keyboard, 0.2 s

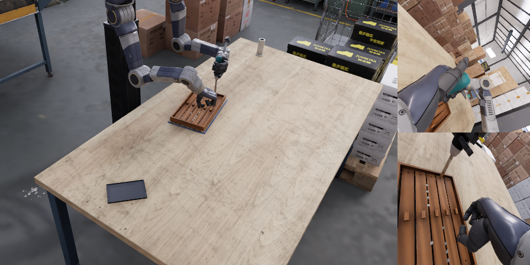R 107 1051 1518, 0 100 0, 88 0 47, 4, tips 18 33 106, 18 61 108, 6 44 75, -10 40 66, -21 39 60. L 122 892 1661, -75 -20 -63, -64 -5 77, 0, tips 65 -96 78, 21 -45 88, 5 -38 81, -11 -36 75, -30 -55 79. Base. Camera 1115, 4 62 78, 100 -7 0

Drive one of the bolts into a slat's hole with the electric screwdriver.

L> f1
